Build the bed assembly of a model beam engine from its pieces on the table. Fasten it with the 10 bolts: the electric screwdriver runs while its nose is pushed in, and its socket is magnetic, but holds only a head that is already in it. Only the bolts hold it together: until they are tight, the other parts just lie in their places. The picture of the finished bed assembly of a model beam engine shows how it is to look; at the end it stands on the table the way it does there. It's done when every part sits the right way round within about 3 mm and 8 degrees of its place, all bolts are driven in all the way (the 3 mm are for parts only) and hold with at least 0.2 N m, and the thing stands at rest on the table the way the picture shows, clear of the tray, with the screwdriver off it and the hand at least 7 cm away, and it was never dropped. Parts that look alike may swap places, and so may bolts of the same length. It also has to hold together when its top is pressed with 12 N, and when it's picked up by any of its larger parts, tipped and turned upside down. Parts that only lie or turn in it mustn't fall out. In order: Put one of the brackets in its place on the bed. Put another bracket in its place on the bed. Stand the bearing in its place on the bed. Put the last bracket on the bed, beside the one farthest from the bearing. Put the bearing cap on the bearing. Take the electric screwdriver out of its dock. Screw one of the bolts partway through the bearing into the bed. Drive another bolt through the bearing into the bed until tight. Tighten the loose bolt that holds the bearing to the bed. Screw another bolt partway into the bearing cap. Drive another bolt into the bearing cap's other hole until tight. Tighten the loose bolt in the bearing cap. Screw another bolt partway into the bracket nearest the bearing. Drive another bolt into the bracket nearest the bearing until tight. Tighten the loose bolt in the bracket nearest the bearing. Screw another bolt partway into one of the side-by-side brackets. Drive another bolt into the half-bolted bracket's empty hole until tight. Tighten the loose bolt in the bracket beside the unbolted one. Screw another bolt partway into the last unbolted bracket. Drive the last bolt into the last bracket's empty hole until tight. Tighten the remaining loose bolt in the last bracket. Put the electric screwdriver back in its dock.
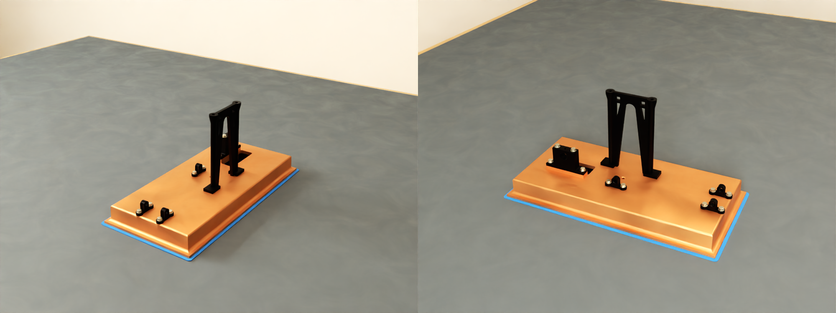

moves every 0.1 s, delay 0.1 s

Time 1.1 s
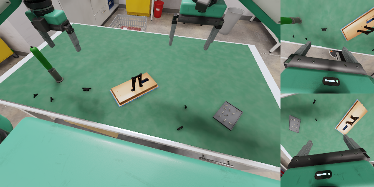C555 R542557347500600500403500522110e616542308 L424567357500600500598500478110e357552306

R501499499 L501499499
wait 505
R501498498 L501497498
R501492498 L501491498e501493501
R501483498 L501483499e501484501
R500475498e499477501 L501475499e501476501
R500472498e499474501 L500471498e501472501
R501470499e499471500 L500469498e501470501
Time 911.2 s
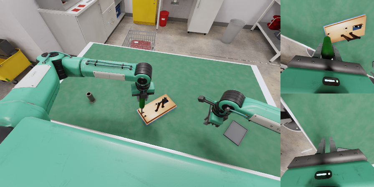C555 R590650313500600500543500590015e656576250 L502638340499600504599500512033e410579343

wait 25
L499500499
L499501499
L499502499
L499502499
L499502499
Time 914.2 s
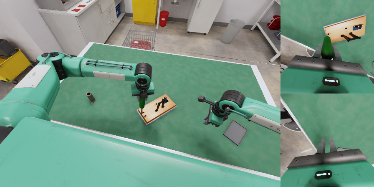C555 R590650313500600500543500590015e656576250 L502638341499600504599500512033e410579344

hold
L499502499
hold
hold
hold
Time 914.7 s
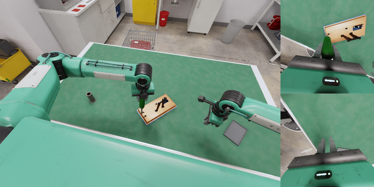C555 R590650313500600500543500590015e656576250 L502638341499600504599501512033e410579344

hold
L499502499
hold
hold
hold
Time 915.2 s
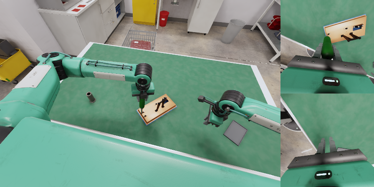C555 R590650313500600500543500590015e656576250 L502639341499600504599501512033e410579344

hold
L499502499
hold
hold
hold
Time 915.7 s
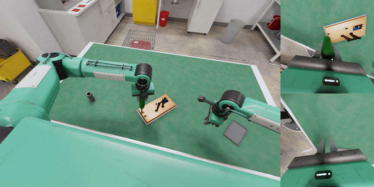C555 R590650313500600500543500590015e656576250 L502639341499600504599501512033e410579343

hold
L499502499
hold
hold
L499502498
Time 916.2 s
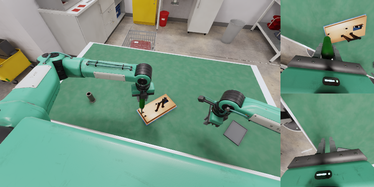C555 R590650313500600500543500590015e656576250 L502639341499600504599501512033e410579343

hold
L499502498500500500500
L499502499
hold
hold
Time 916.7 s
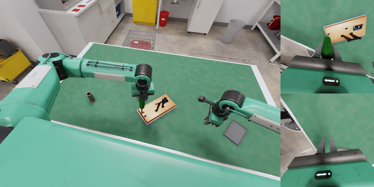C555 R590650313500600500543500590015e656576250 L502639341499600504599501513033e410580343

hold
hold
L499502498
hold
L499502499
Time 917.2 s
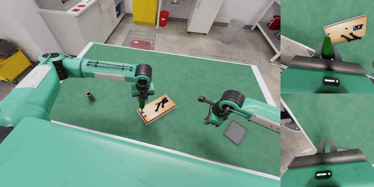C555 R590650313500600500543500590015e656576250 L502639340499600504599501513033e410580343

hold
hold
hold
hold
hold
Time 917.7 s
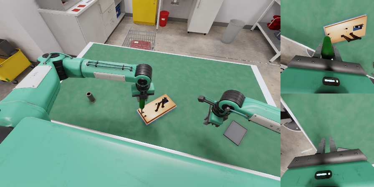C555 R590650313500600500543500590015e656576250 L502639341499600504599501513033e410580343

hold
hold
hold
hold
L499502499
hold
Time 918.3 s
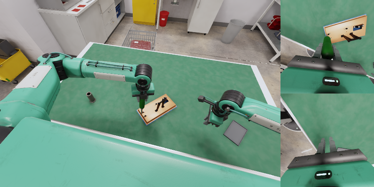C555 R590650313500600500543500590015e656576250 L502640341499600504599501513033e410580343

hold
L498502499
hold
hold
L498502499
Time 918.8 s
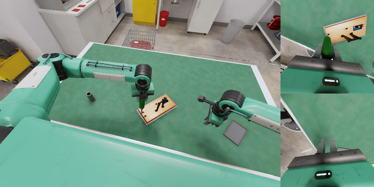C555 R590650313500600500543500590015e656576250 L502640341499600504599500513033e410580343

hold
hold
L498502499
L498503499
hold
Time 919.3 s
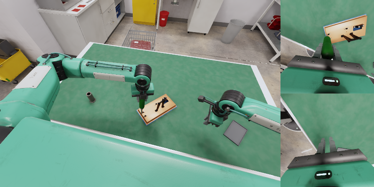C555 R590650313500600500543500590015e656576250 L502640341499600504599500513033e410580343

hold
hold
hold
hold
hold
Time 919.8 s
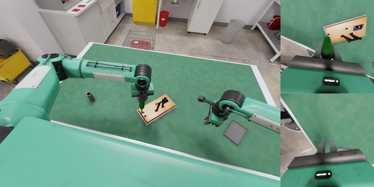C555 R590650313500600500543500590015e656576250 L502640341499600504599500513033e410580343

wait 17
L499500499
L499495499
L500490500
L502485501
L506484502
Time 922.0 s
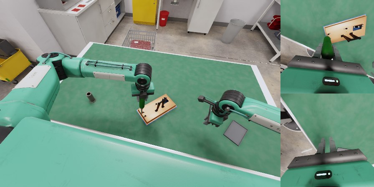C555 R590650313500600500543500590015e656576250 L503637341499600504599501513033e410579343

L511491504
L511498505
L507502504
L502502502
L499501499
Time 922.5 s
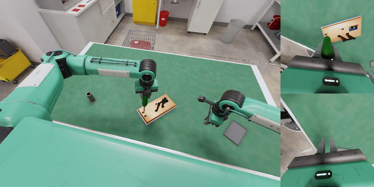C555 R590650313500600500543500590015e656576250 L507636343499600504599501513033e414579345

hold
hold
hold
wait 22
L499499499
L499501499
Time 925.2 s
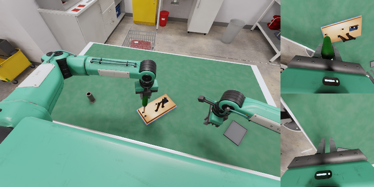C555 R590650313500600500543500590015e656576250 L507637343499600504599501513033e414579345

L499501499
L499500499
L499500499
L498500499
L498500499
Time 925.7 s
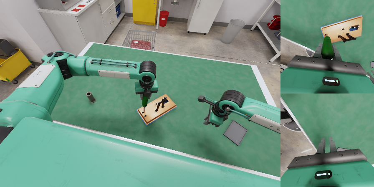C555 R590650313500600500543500590015e656576250 L507638343499600504599501512033e414579345

L498501500
L498502499
L498502499
L499503498
hold
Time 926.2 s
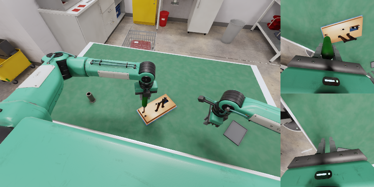C555 R590650313500600500543500590015e656576250 L506639343499600504599500513033e414580344

L500503499
hold
L499502500
hold
L498501500
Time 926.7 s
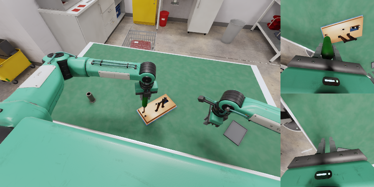C555 R590650313500600500543500590015e656576250 L507639343499600504599501512033e414580344

L497501500
hold
L498502499
L499502498
hold
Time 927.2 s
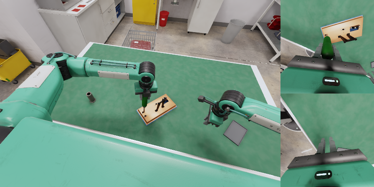C555 R590650313500600500543500590015e656576250 L506639343499600504599500512033e414580344

L498502499
hold
hold
hold
L499502499
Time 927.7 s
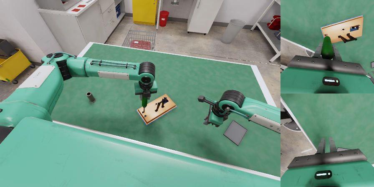C555 R590650313500600500543500590015e656576250 L506639343499600504599500512033e414580344

hold
hold
L498503499
hold
hold
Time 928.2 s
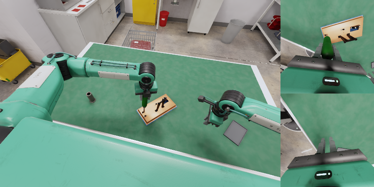C555 R590650313500600500543500590015e656576250 L506640343499600504599500512033e414581344

hold
L499502499
L499503499
hold
hold
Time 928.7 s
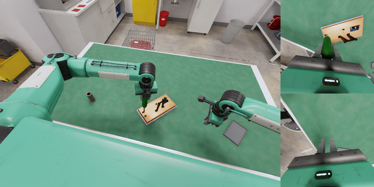C555 R590650313500600500543500590015e656576250 L506640343499600504599500512033e414581344

hold
hold
hold
hold
hold
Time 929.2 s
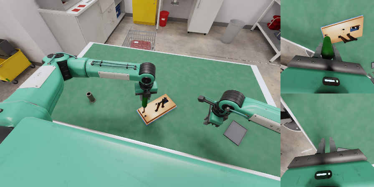C555 R590650313500600500543500590015e656576250 L506640343499600504599500512033e414581344

hold
hold
L499503499
hold
hold
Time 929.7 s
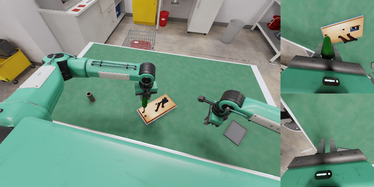C555 R590650313500600500543500590015e656576250 L507640343499600504599501513033e414581344

hold
hold
hold
L499503499
hold
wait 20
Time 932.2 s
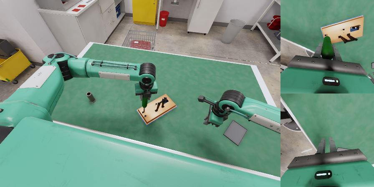C555 R590650313500600500543500590015e656576250 L507640343499600504599501512033e414581344

hold
hold
hold
hold
hold
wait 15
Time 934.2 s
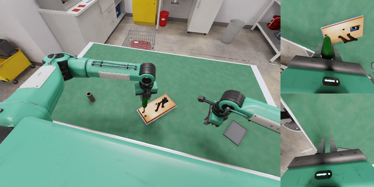C555 R590650313500600500543500590015e656576250 L507640343499600504599501512033e414581344

hold
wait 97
L498500499
L498496499
L499492499
L499487499e502492503
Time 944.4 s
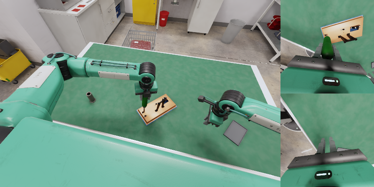C555 R590650313500600500543500590015e656576250 L506639343499600504599500512033e414580344

L499477498
L495472499
L481473503500501500500
L465477510500502500500
L454483513500504500500e456484487
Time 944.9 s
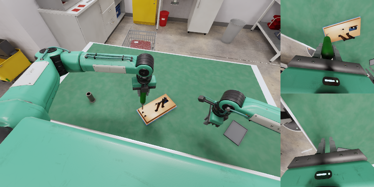C555 R590649313500600500543500590015e656575250 L499627345499600504599501511033e406573344

L451488514500504500500
L450491513500505500500
L449492514500505500500
L450493515501505500500
L451493516501505500500e461487475
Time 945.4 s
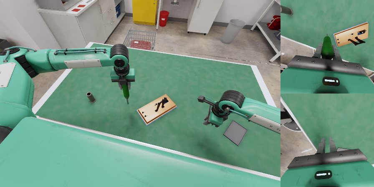C555 R590650313500600500543500590015e656576250 L474624352500600504600500502033e383568332

L452492515500506500500
L452491515500506500500
L451490515500506500500
L450490513500506500500
L449491513501506500500e473488469
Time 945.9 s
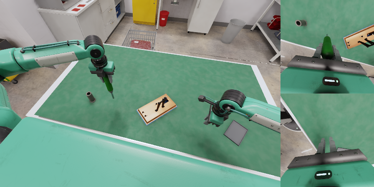C555 R590649313500600500543500590015e656575250 L449619360501600504600500491033e365561316

L449492512501506500500
L450492513500505500500
L451493513500505500500
L452491514500505501500
L452492513500504501500
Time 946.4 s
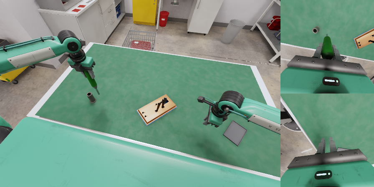C555 R590651313500600500543500590015e656576250 L423618367501600504598500481033e354558301

L454497511501503500500
L459503508501503500500
L474509503
L490513500
L500509499
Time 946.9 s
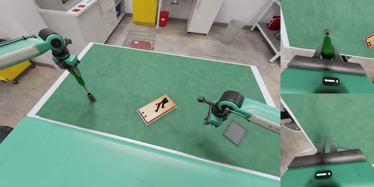C555 R590651313500600500543500590015e657576250 L406621371501600504597500477033e351557294

L502503498
hold
hold
hold
hold
